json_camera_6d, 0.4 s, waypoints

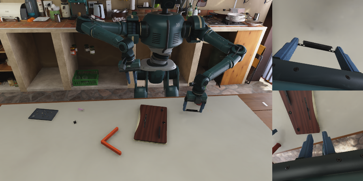R -21 -52 1017, 13 82 56, -99 6 14, 24. L 348 118 1134, -7 83 55, 100 9 -1, 93. Base. Camera 1543, 2 -83 -55
{"right": {"position": [-0.021, -0.052, 1.017], "rotation": [-0.082, 0.573, -0.816, -0.987, 0.064, 0.144], "gripper": 0.024}, "left": {"position": [0.348, 0.118, 1.134], "rotation": [0.058, -0.544, 0.837, 0.996, 0.089, -0.011], "gripper": 0.093}, "base": [0.000, 0.000, 0.000]}

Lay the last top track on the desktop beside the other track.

{"right": {"position": [0.063, -0.009, 1.011], "rotation": [0.005, 0.580, -0.815, -0.939, 0.282, 0.195], "gripper": 0.024}, "left": {"position": [0.318, 0.105, 1.107], "rotation": [-0.370, -0.587, 0.720, 0.880, 0.028, 0.474], "gripper": 0.087}, "base": [-0.001, 0.000, 0.000]}
